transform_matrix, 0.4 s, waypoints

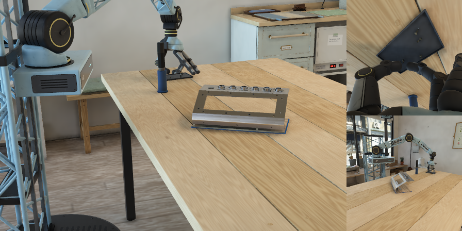R 484 707 25, -4 -12 -99, 91 -42 1, 9, tips 0 -17 158, 30 124 157, 0 15 160, -30 124 157. Camera 408 -1680 579, 3 95 -31, 100 -4 -3
matrix: 0.414 0.909 -0.038 0.484 0.902 -0.416 -0.117 0.707 -0.122 0.014 -0.992 0.025; gripper: 0.009; thumb: 0.000 -0.017 0.158; index: 0.030 0.124 0.157; middle: 0.000 0.015 0.160; ring: -0.030 0.124 0.157

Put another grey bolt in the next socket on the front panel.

matrix: 0.415 0.909 -0.038 0.483 0.902 -0.416 -0.117 0.707 -0.122 0.014 -0.992 0.013; gripper: 0.005; thumb: 0.000 -0.015 0.157; index: 0.030 0.117 0.163; middle: 0.000 0.013 0.159; ring: -0.030 0.118 0.163
